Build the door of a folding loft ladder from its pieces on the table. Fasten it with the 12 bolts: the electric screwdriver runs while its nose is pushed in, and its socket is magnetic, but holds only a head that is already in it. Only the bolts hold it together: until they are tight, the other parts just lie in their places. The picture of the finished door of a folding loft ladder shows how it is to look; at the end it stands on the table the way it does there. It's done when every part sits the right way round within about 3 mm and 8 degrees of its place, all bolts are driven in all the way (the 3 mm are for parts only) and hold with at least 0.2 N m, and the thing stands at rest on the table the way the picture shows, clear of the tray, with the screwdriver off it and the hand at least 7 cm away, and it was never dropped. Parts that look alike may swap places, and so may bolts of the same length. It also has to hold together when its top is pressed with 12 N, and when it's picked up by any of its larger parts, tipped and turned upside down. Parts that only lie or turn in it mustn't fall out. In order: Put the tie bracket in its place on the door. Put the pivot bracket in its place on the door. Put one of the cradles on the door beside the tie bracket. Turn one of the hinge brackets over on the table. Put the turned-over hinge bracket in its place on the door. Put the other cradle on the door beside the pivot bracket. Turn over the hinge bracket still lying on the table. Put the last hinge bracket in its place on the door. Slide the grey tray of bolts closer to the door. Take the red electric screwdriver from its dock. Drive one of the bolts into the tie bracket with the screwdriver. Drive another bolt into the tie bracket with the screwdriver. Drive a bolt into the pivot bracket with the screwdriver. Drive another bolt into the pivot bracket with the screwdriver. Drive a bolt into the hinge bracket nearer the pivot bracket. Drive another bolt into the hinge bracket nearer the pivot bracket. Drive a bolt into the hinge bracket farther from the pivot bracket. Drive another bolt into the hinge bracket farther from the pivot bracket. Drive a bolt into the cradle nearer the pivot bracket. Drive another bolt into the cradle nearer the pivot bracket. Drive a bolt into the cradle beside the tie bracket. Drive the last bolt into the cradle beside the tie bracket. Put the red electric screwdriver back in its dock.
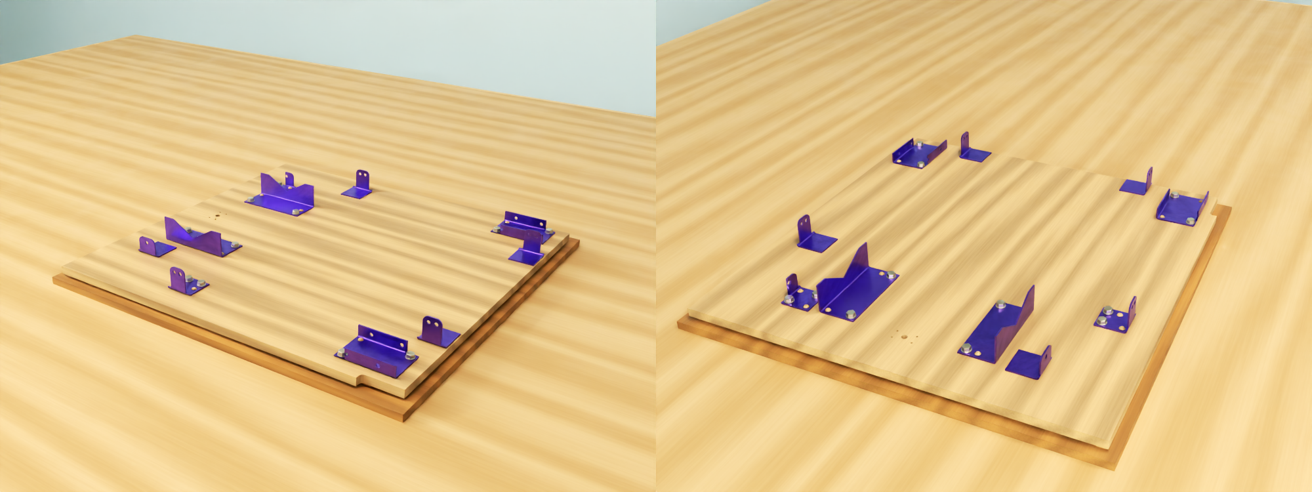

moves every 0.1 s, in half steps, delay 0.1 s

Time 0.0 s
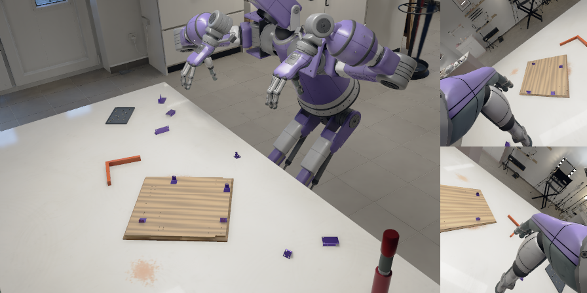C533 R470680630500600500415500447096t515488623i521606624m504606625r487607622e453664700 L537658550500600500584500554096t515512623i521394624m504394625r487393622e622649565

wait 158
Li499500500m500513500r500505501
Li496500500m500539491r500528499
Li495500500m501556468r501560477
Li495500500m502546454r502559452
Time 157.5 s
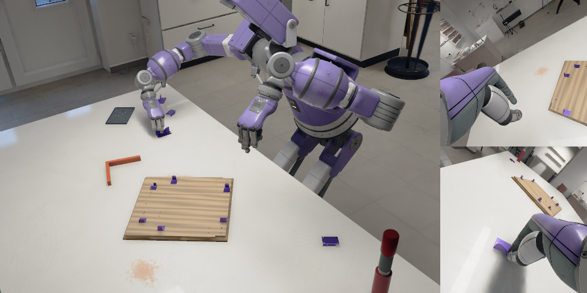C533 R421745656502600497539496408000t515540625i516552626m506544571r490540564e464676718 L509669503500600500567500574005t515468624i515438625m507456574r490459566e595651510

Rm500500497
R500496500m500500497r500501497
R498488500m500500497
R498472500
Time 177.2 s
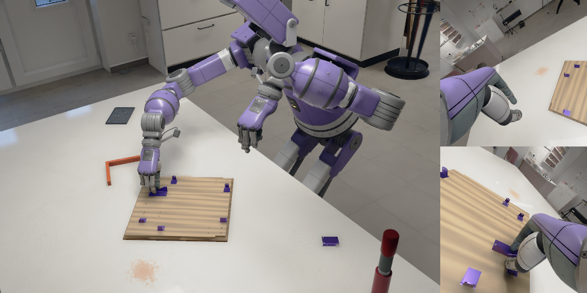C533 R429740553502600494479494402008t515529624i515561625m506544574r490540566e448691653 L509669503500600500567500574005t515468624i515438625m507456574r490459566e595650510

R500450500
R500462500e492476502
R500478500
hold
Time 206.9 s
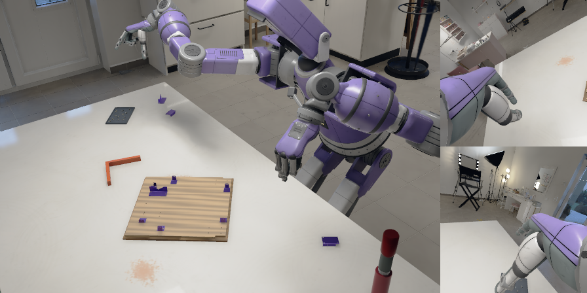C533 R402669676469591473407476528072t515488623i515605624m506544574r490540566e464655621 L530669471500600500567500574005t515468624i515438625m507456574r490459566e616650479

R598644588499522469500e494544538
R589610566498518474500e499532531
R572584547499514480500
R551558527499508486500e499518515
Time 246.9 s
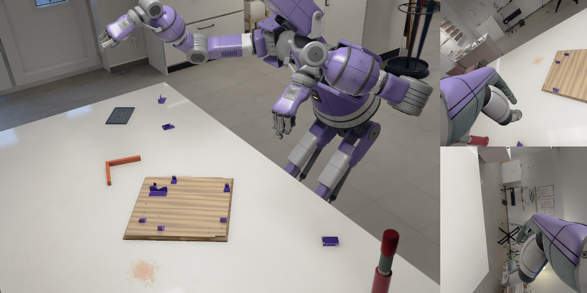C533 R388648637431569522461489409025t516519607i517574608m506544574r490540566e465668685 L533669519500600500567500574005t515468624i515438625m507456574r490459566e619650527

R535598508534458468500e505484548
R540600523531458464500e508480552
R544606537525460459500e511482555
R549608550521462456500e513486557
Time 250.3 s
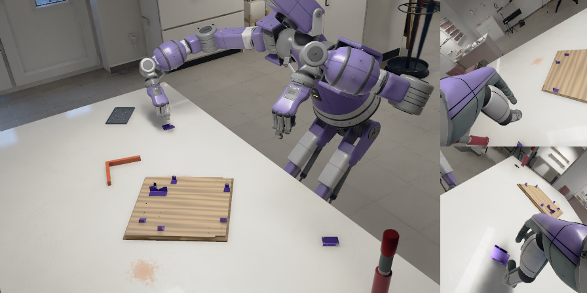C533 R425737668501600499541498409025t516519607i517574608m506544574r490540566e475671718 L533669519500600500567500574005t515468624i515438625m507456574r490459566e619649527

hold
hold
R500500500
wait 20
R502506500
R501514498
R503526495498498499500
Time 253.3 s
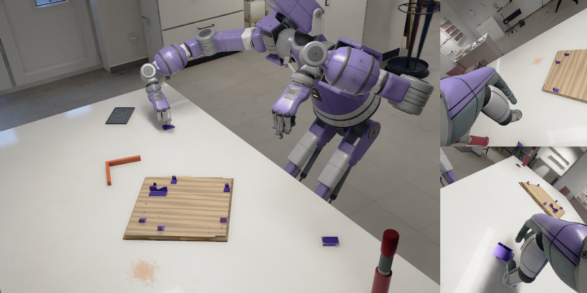C533 R426744667502600497542497409025t516519607i517574608m506544574r490540566e475674717 L533669519500600500567500574005t515468624i515438625m507456574r490459566e619649526

R500526500
R500516500
R500510500
R500506500
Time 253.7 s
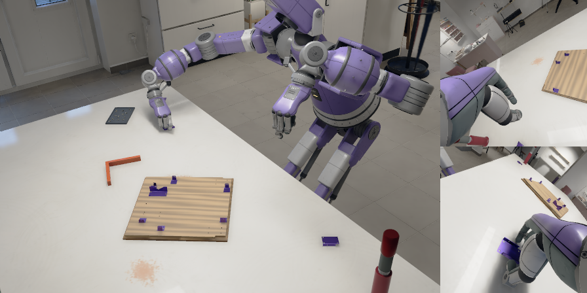C533 R426750667502600497542497409025t516519607i517574608m506544574r490540566e474677715 L533669519500600500567500574005t515468624i515438625m507456574r490459566e619649527

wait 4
Rt501500500
R500498500
Rt501501500i500497500
R500496502t500504500i500495500
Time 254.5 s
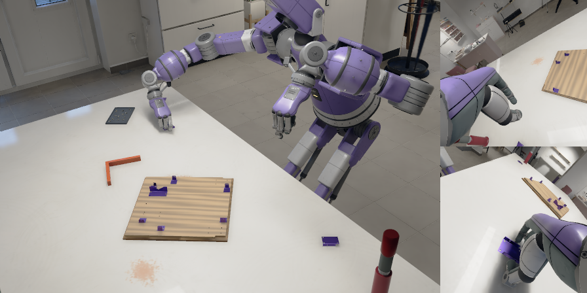C533 R426750667502600498542497409025t517519606i517574608m506544574r490540566e475677715 L533669519500600500567500574005t515468624i515438625m507456574r490459566e619649527

Ri500495500
Ri501495500
Rt500503500i501495500
Ri501495500
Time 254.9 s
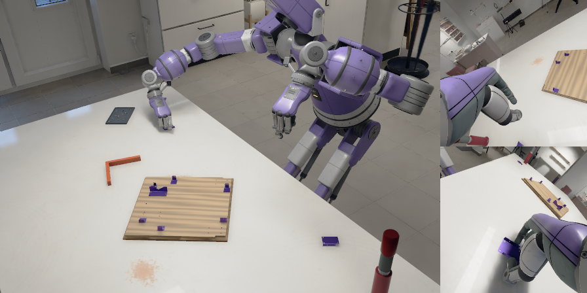C533 R427750667502600497542497409018t517523606i517568608m506544574r490540566e475677715 L533669519500600500567500574005t515468624i515438625m507456574r490459566e619649527

Rt500499500i500499499
Rt500501499i500498498m500500499r500500499
Rt500503499i500497498m500500497r500500497
hold
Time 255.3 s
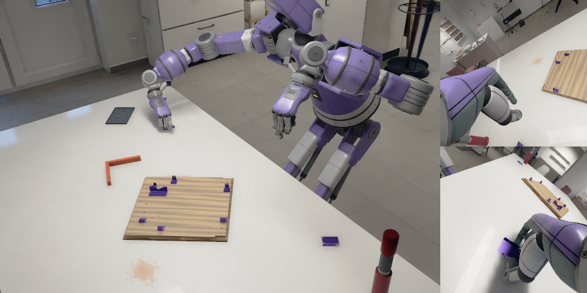C533 R427750667502600497542497409017t517523606i517566607m506544573r490540565e475677715 L533669519500600500567500574005t515468624i515438625m507456574r490459566e619649526

Rt501503499i501496499m500500497r500500497
Ri501495499m500500497r500500497
Rm500500497
Rt500502499m500500497r500501497
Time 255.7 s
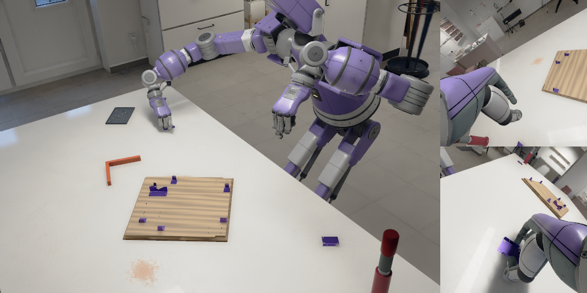C533 R427749667502600497542497409015t517525606i518567608m506544569r490540561e475677715 L533669519500600500567500574005t515468624i515438625m507456574r490459566e619649526

Rm500500497
Rm500500497r500501498
Rr500501498
R502496500m500501498r500501499
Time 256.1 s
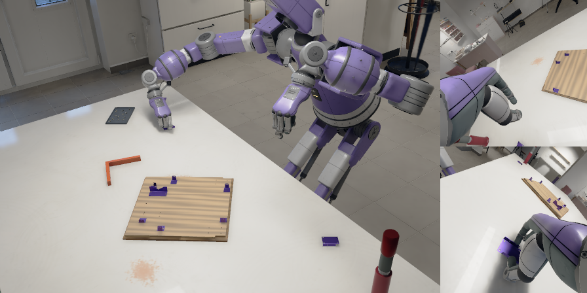C533 R427749667502600497542497409015t517525607i518567608m506544566r490541558e475677715 L533669519500600500567500574005t515468624i515438625m507456574r490459566e619649526

R500484500r500501499
R498466500
R498456500t499502498
R498456500e501476512
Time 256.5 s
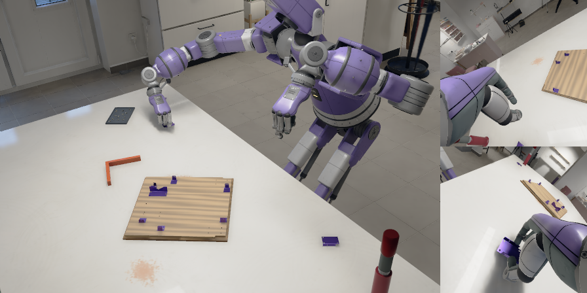C533 R427745667502600498542497409016t518525607i518567608m506545564r490542557e475676716 L533669519500600500567500574005t515468624i515438625m507456574r490459566e619649526

R500466500
R500482500
hold
hold
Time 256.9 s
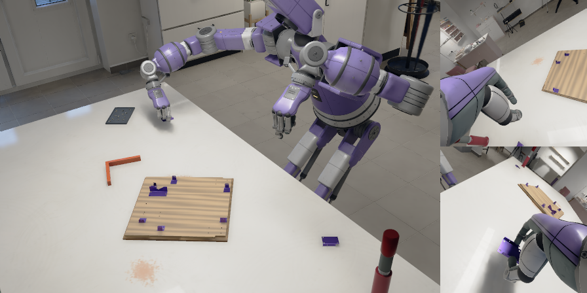C533 R426739667502600498542497409016t517525606i518567608m506545564r490542557e475672718 L533669519500600500567500574005t515468624i515438625m507456574r490459566e619650526

hold
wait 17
R503498495
R509496486
R517492467500504500500
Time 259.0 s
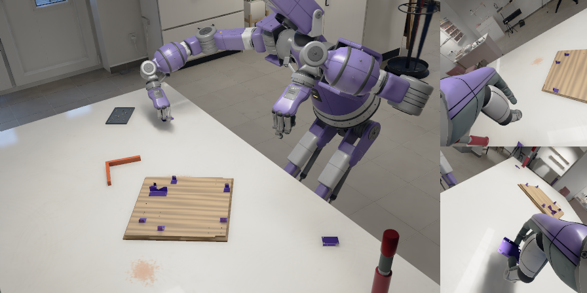C533 R427739666502600498542497409016t517525606i518567608m506545564r490542557e475672718 L533669519500600500567500574005t515468624i515438625m507456574r490459566e619650526

R527490449500508500500
R536486432500510500500
R545484420500510500500
R548484413500512500500e497488497
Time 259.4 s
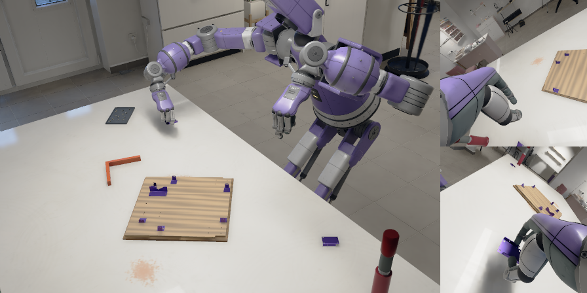C533 R433737655502600498537498407016t517525606i518567608m506545564r490542557e476671720 L533669519500600500567500574005t515468624i515438625m507456574r490459566e619650526

R549486411500512500500
R549488411500514500500
R550492413500514500500
R549490411498512500500e483494473
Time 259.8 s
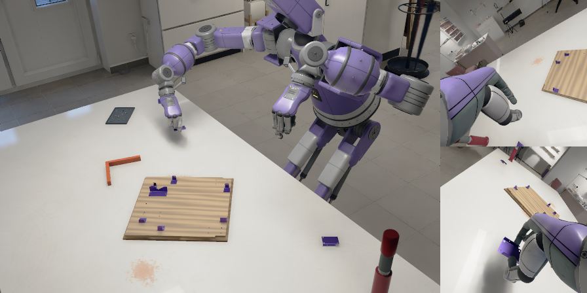C533 R443734636501600499528499404016t517525606i518567608m506545564r490542557e475670718 L533669519500600500567500574005t515468624i515438625m507456574r490459566e619649526

R549492411498512500500
R549494411500514498500
R547494409500514498500
R549500409500512500500e480492439
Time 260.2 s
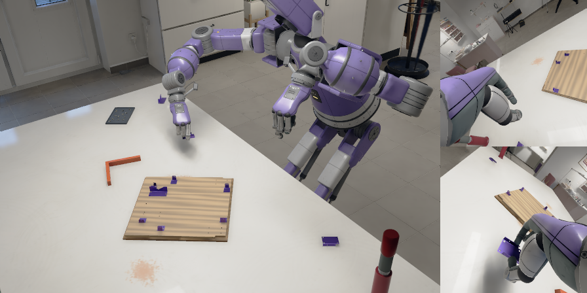C533 R453733617501600499518498402016t517525606i518567608m506545564r490542557e471669710 L533669519500600500567500574005t515468624i515438625m507456574r490459566e618650526

R548504407498512500500
R549508409498514500500
R551512412500514500500e484496424
R550508413500512500500
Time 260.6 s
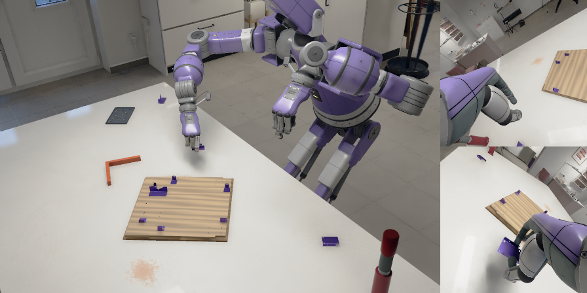C533 R464734598501600498509498400016t517525606i518567608m506545564r490542557e467668696 L533669519500600500567500574005t515468624i515438625m507456574r490459566e619650526

R553512412500512500500
R551516412498514500500
R550516413498514500500e504512413
R547514417500512500500
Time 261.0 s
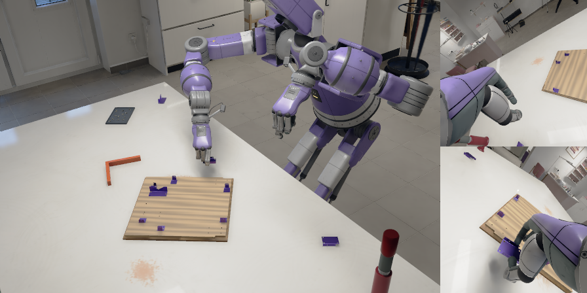C533 R475736579501600498500498400016t517525606i518567608m506545564r490542557e465669679 L533669519500600500567500574005t515468624i515438625m507456574r490459566e619650526

R540514425500512500500
R530512444498510500500
R522508460498506500500
R512504479
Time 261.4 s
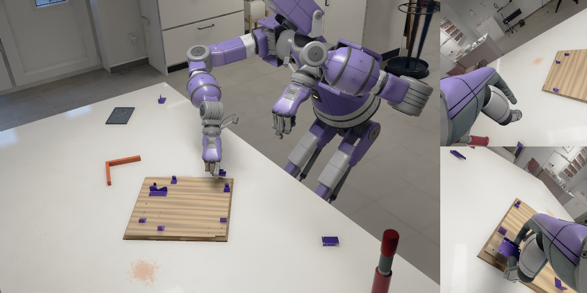C533 R482739565501600498492498400016t517525606i518567608m506545564r490542557e468672663 L533669518500600500567500574005t515468624i515438625m507456574r490459566e619650526

R504502491
hold
hold
hold
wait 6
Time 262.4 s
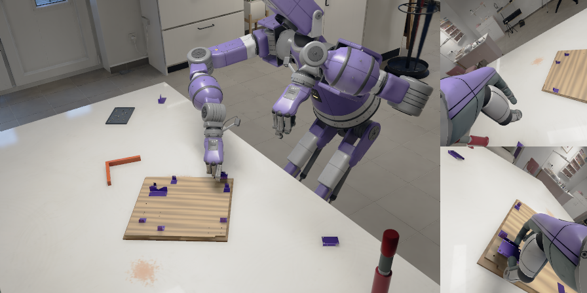C533 R483739563500600498492498400016t517525606i518567608m506545564r490542557e469673660 L533669519500600500567500574005t515468624i515438625m507456574r490459566e619650526

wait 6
R502506500
R502514500500502500500
R502522500
R500526498
R500524500
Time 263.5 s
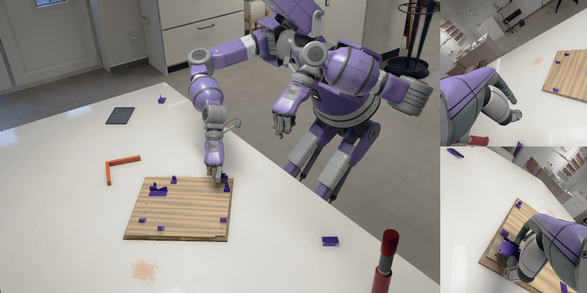C533 R484742563500600498491498400016t517525606i518567608m506545564r490542557e469675660 L533669519500600500567500574005t515468624i515438625m507456574r490459566e619650526

R500518500500500502500e503504495
R500512500
hold
R500506500
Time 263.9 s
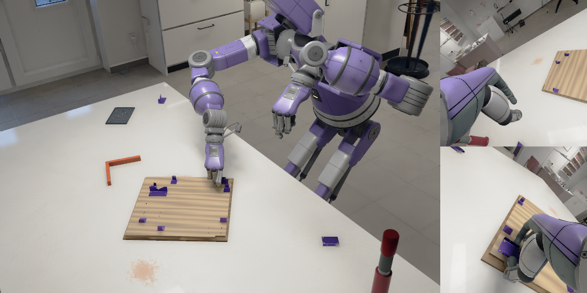C533 R483745563500600498491498400016t517525606i518567608m506545564r490542557e470676659 L533669519500600500567500574005t515468624i515438625m507456574r490459566e619650526

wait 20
R500502498
hold
R501502498
hold
hold
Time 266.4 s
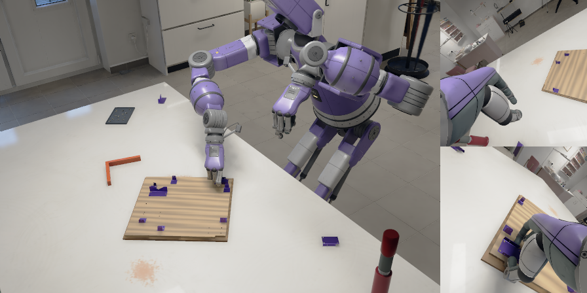C533 R484746563500600498491498400016t517525606i518566608m506545564r490542557e470676659 L533669519500600500567500574005t515468624i515438625m507456574r490459566e619650526

R502502500
hold
R500504502
R498504500
R496502499
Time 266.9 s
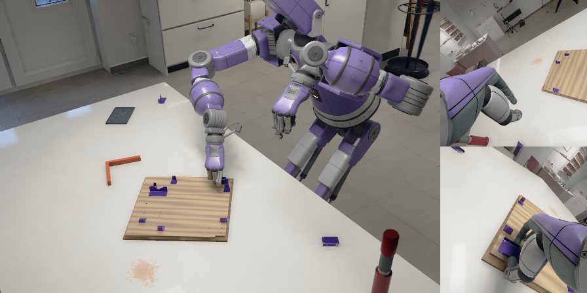C533 R484746563500600498491498400016t517525606i518567608m506545564r490542557e470677659 L533669519500600500567500574005t515468624i515438625m507456574r490459566e619650526

hold
R497500497
R499500496
R501502496
R503502497t499503499
R504502499
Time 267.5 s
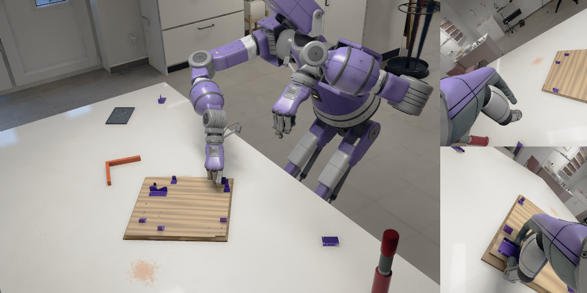C533 R483746563500600498491498400016t517524606i518566608m506545564r490542557e470677659 L533669519500600500567500574005t515468624i515438625m507456574r490459566e619650526

R502502501
R501502504
hold
R500504498
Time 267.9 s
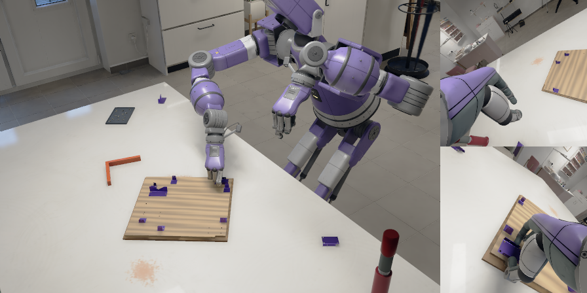C533 R484746564500600498491498400016t516525607i518567608m506545564r490542557e470677659 L533669519500600500567500574005t515468624i515438625m507456574r490459566e619650526

hold
R500502498
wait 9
Rt501502498
hold
hold
Rt500502499
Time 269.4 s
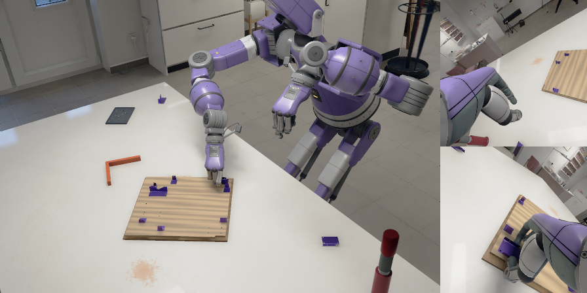C533 R484746563500600498491498400016t517525607i517567608m506545564r490542557e470677659 L533669519500600500567500574005t515468624i515438625m507456574r490459566e619650526

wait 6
Ri500496499
Rt500501500i500499500
Rt500499500i500501500
Rt500498500
Rt500497500i500502500
Rt500497500i500503500
Rt499495501i499506500m500500502r500499501
Rt499497500m500499505r500499505
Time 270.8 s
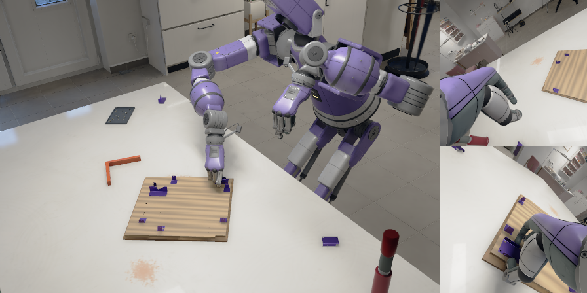C533 R484746563500600498491498400021t517522607i517570608m506545564r490542557e470677659 L533669519500600500567500574005t515468624i515438625m507456574r490459566e619650526

Rt500499500m500499507r500498506
Ri500500499m500499507r500499506
R498498500r500499504
R498492500m500500503r500500503
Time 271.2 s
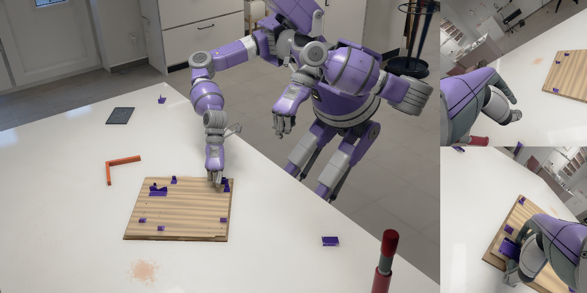C533 R484746563500600498491498400024t516520607i517573608m506543572r490540564e470677659 L533669519500600500567500574005t515468624i515438625m507456574r490459566e619650526

R500484500
R502468500
R502452500
R500450498e494466501
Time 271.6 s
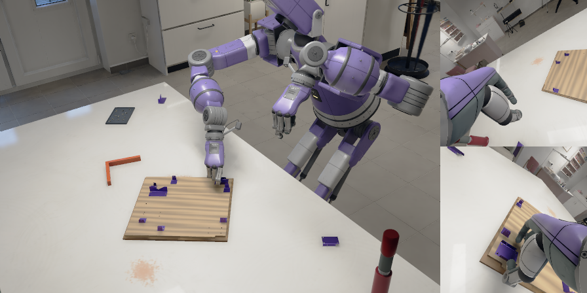C533 R484741563500600498491498400024t517520607i517573607m506543574r490540566e469675659 L533669519500600500567500574005t515468624i515438625m507456574r490459566e619650526

R500460500
R500476500
hold
hold
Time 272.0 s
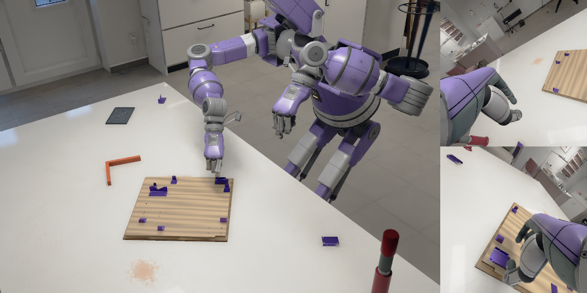C533 R484734563500600498491498400024t517520607i517573607m506543574r490540566e468670660 L533669519500600500567500574005t515468624i515438625m507456574r490459566e619650526

hold
hold
R500500500
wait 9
R500502500
R498510499500498498500
R498522499
R498536500
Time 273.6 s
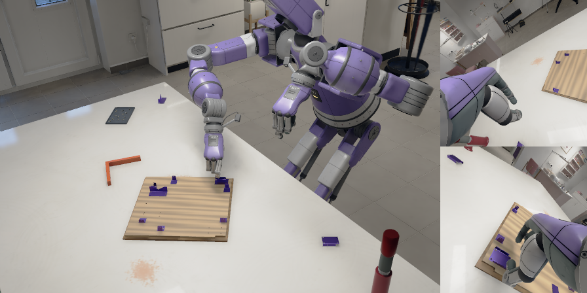C533 R483736563500600498492498400024t517520607i517573607m506543574r490540566e468670660 L533669519500600500567500574005t515468624i515438625m507456574r490459566e619650526

R500542500
R500540500
R500530498
R500518498
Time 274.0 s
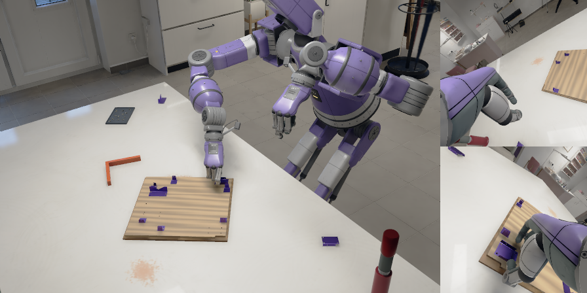C533 R483744563501600498492498400024t517520607i517573607m506543574r490540566e469675659 L533669519500600500567500574005t515468624i515438625m507456574r490459566e619650526

R500510500
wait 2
Rt500501499
Rt500506500i500495501
hold
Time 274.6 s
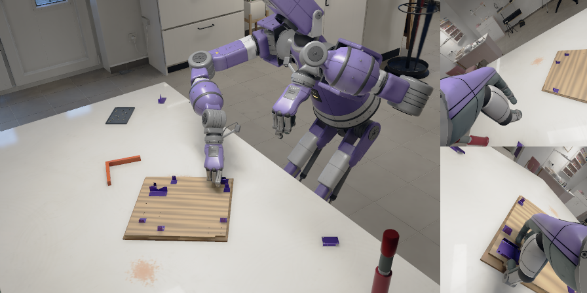C533 R483745563501600498492498400024t517520607i517573607m506543574r490540566e470677659 L533669519500600500567500574005t515468624i515438625m507456574r490459566e619650526

Ri500495500
Rt500498500i501495500
Ri501495500
Ri501495500
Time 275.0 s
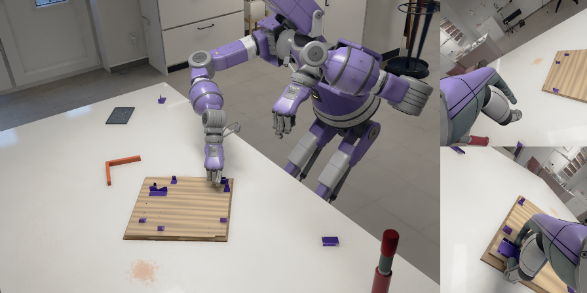C533 R483745563501600498492498400017t517523607i517567608m506543574r490540566e470677659 L533669519500600500567500574005t515468624i515438625m507456574r490459566e619650526

Rt500502499i500499499
Rt500505499i500498498m500500498r500500498
R500502500i500497498m500500497r500500497
R498504500m500500497
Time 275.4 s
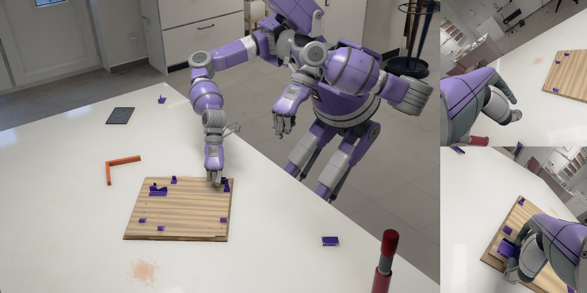C533 R483745563501600498492498400016t517524607i517565608m506544573r490540565e470677659 L533669519500600500567500574005t515468624i515438625m507456574r490459566e619650526

R500504500i501495498m500500497r500500497
Rm500500497r500500497
Rt500503498m500500497
Rm500500497r500501497
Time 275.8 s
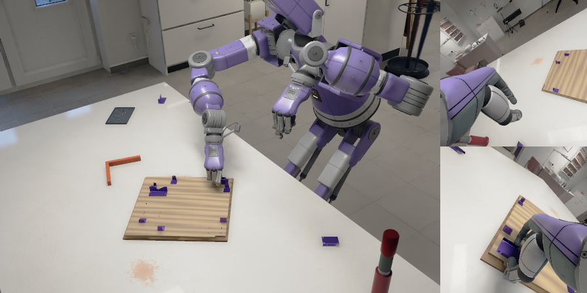C533 R483745563501600498492498400015t517524607i518566608m506544569r490540561e470677659 L533669519500600500567500574005t515468624i515438625m507456574r490459566e619650526

R500504500m500500497
R498504500m500500497r500501498
Rm500501498r500501498
R496504499
R497504497
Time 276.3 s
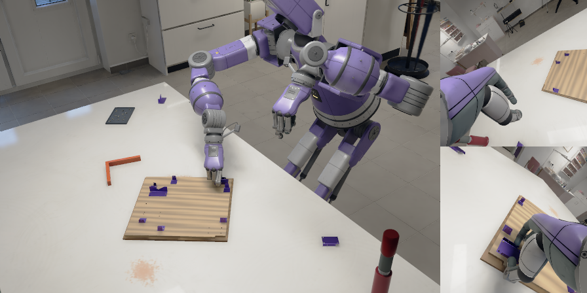C533 R483745563501600498492498400016t517524607i518566608m506544565r490542558e470677659 L533669519500600500567500574005t515468624i515438625m507456574r490459566e619650526

R499504496
R501504496
R503504497
R504504499t499503498
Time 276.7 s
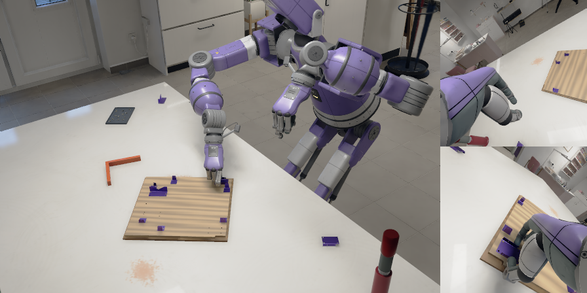C533 R483746563500600498492498400016t517524607i518566608m506545565r490542557e470677659 L533669519500600500567500574005t515468624i515438625m507456574r490459566e619650526

R504504501
R502504501e500494500
R500504502i501495499
R498504500
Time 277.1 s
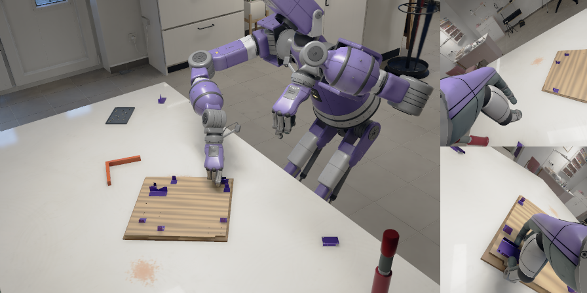C533 R483746563501600498492498400016t517525607i518566608m506545565r490542557e470677659 L533669519500600500567500574005t515468624i515438625m507456574r490459566e619650526

R496504501
R498504499
R499506496t499502499
R501506496
hold
